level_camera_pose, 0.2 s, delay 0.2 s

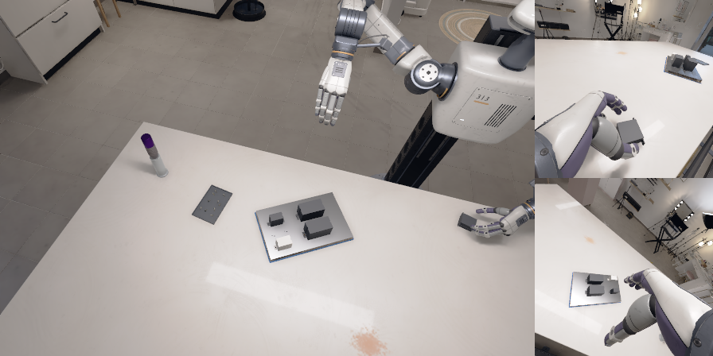R 211 615 671, 0 100 0, -29 0 -96, 96, tips 15 -12 123, 21 106 124, 4 106 125, -13 107 122, -28 104 102. L 782 971 487, -60 71 38, 54 1 84, 66, tips 15 -6 124, 23 -87 126, 6 -87 125, -10 -40 66, -21 -39 60. Base. Camera 1784, 2 83 56, 100 -2 0
R553654418500600500471500404096t500500500i500500500m500500500r500500500l500500500 L696743372440571538554501584066t500500500i500500500m500500500r500500500l500500500 B500500500

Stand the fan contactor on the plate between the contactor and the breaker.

L695749372440571538554501584066
